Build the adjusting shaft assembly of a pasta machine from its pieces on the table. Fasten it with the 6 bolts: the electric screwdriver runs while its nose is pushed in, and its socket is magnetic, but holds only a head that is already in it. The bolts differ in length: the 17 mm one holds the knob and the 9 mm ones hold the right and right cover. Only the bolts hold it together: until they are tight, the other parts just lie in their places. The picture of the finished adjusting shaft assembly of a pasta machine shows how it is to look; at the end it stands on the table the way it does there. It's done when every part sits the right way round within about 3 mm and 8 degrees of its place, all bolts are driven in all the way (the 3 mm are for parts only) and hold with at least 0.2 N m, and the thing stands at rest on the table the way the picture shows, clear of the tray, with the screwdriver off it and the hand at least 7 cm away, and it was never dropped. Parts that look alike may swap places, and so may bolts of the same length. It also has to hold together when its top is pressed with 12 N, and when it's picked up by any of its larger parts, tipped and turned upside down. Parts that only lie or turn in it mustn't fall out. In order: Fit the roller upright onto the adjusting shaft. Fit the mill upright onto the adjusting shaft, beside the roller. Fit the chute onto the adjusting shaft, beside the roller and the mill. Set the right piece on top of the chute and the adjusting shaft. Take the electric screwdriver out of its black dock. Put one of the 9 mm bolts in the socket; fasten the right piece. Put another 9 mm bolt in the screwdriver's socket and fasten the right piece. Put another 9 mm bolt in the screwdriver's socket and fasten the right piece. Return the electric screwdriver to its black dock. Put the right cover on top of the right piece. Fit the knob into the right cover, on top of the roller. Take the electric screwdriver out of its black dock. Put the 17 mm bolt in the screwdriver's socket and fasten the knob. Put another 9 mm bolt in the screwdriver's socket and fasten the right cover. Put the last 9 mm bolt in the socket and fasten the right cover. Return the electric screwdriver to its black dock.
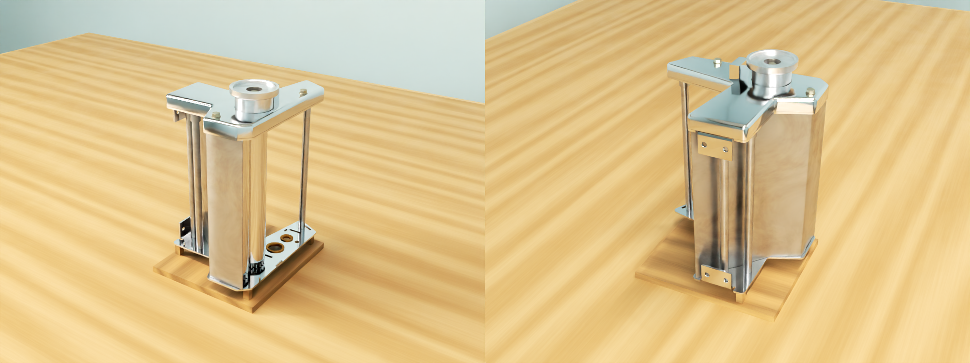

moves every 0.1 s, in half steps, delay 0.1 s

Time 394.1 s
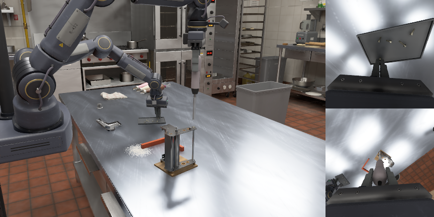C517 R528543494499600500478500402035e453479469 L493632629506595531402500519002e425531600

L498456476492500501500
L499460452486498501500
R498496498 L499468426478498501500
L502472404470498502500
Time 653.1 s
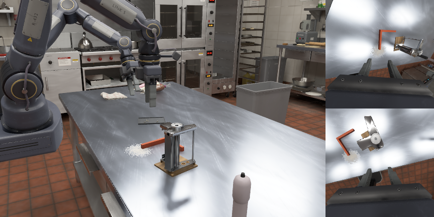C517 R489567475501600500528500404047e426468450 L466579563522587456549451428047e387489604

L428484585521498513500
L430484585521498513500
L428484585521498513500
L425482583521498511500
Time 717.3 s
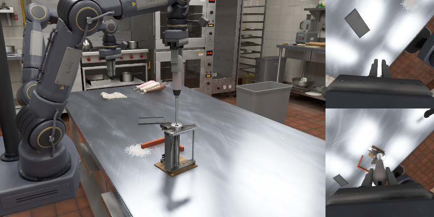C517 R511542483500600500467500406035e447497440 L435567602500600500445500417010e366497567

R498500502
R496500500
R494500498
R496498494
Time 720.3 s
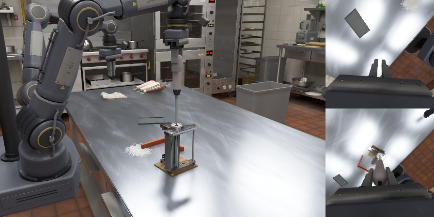C517 R511541483500600500466500406035e447497440 L435567602500600500445500417010e366497567

hold
hold
hold
hold
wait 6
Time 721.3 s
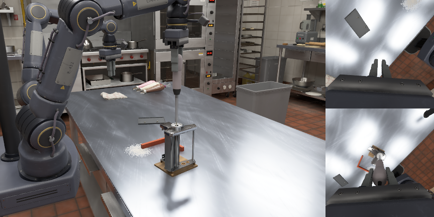C517 R511541483500600500467500406035e447497440 L435567602500600500445500417010e366497567

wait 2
R500498498
R500500498
R500502498
R498502498
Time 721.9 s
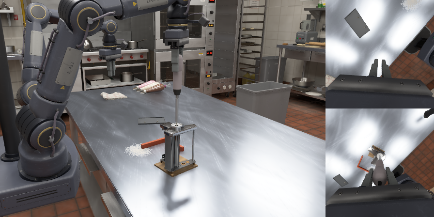C517 R511541483500600500467500406035e447497440 L435567602500600500445500417010e366497567

R496502498
hold
R498500498
R500498498
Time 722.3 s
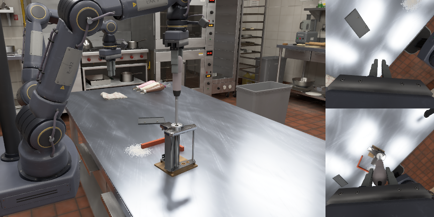C517 R511542483500600500467500406035e447497440 L435567602500600500445500417010e366497567

R502500498
R500498500
R498498502
R494498502
R494500498
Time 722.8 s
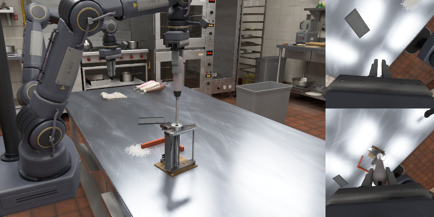C517 R511543484500600500466500406035e447497440 L435567602500600500445500417010e366497567

R496500494
R502498494
R504498498
R502500502
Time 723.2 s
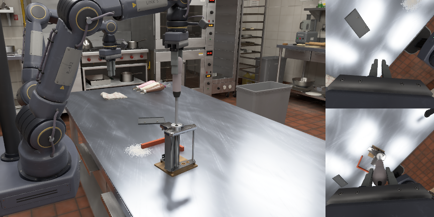C517 R511543483500600500467500406035e447497440 L435567602500600500445500417010e366497567

R498500502
R494498500
R492498499
R496498494
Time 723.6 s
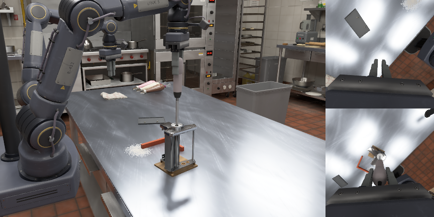C517 R511544484500600500466500406035e447497440 L435567602500600500445500417010e366497567

R500500494
R504500496
R502500502
R498502504
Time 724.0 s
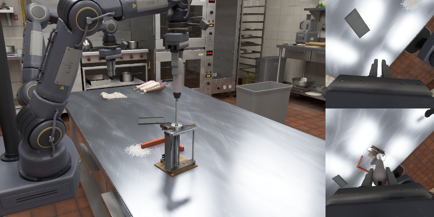C517 R511544483500600500467500406035e447497440 L435567602500600500445500417010e366497567

R494502504
R494500498
R496498494
R499500492
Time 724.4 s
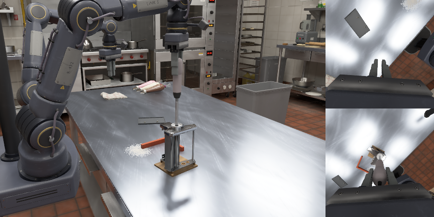C517 R511544484501600499467500406035e447497440 L435567602500600500445500417010e366497567

R502500496
R504500502
hold
R498500500
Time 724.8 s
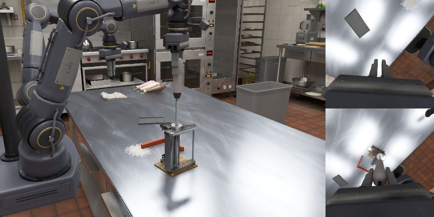C517 R512544483500600500467500406035e447497440 L435567602500600500445500417010e366497567

R496500498
hold
hold
hold
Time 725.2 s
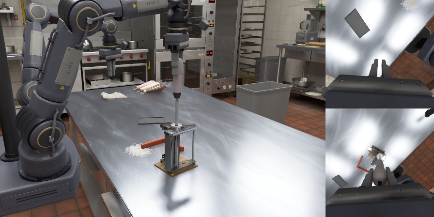C517 R511544484500600500467500406035e447497440 L435567602500600500445500417010e366497567

hold
R498500498
R498502498
R498504498
R498506498
hold
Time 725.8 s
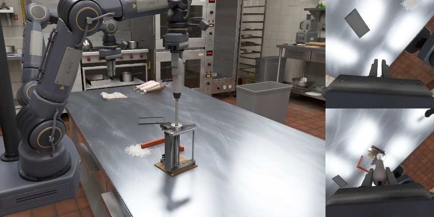C517 R511544483500600500467500406035e447497440 L435567602500600500445500417010e366497567

R500506498
hold
hold
R498506500
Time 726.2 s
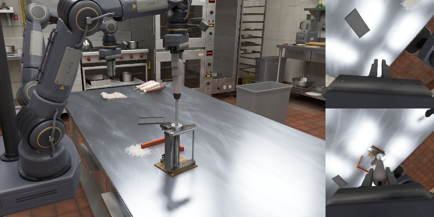C517 R511545483500600500467500406035e447497440 L435567602500600500445500417010e366497567

hold
hold
R500506498
hold
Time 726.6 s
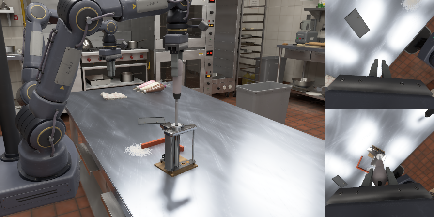C517 R511545484500600500467500406035e447497440 L435567602500600500445500417010e366497567

hold
R498506498
hold
R500506498
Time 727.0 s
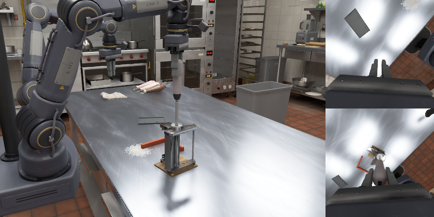C517 R511545483500600500467500406035e447497439 L435567602500600500445500417010e366497567

R500508500
hold
hold
hold
